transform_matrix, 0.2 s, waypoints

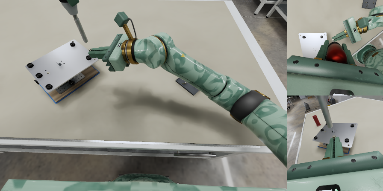R 526 169 157, 24 93 -28, 97 -25 1, 3. L 531 176 317, 16 -23 -96, -82 -58 0, 36. Base. Camera 198 2 454, 51 1 -86, 3 -100 0
right matrix: 0.062 0.968 0.244 0.526 0.271 -0.251 0.929 0.169 0.961 0.008 -0.278 0.157; gripper: 0.003
left matrix: 0.557 -0.815 0.160 0.531 -0.783 -0.579 -0.225 0.176 0.276 0.000 -0.961 0.317; gripper: 0.036
base: 0.000 0.000 0.000

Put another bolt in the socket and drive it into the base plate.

right matrix: 0.062 0.968 0.244 0.526 0.271 -0.251 0.929 0.169 0.961 0.009 -0.278 0.157; gripper: 0.000
left matrix: 0.556 -0.815 0.160 0.532 -0.784 -0.579 -0.223 0.176 0.275 -0.001 -0.962 0.311; gripper: 0.000
